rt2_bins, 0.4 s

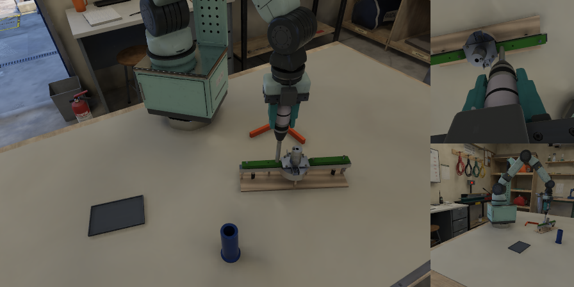R 231 369 219, 0 0 -100, 32 -95 0, 37. Camera 799 422 670, -68 -28 -68, -32 94 -7

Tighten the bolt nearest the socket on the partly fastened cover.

0 128 128 127 128 128 128 183
